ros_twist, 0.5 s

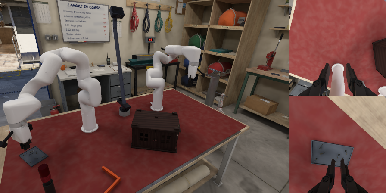R 169 -722 93, -4 -3 -100, -80 -59 5, 13. L 299 470 330, 0 0 -100, 50 -87 0, 40. Camera 1110 -556 762, -74 52 -42, 55 83 5

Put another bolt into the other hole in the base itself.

right_twist: {linear: {x: -0.016, y: -0.006, z: -0.084}, angular: {x: -0.06, y: -0.06, z: -0.19}}
right_gripper: {position: 0.013}
left_twist: {linear: {x: 0.000, y: 0.000, z: 0.000}, angular: {x: 0.00, y: 0.00, z: 0.00}}
left_gripper: {position: 0.040}
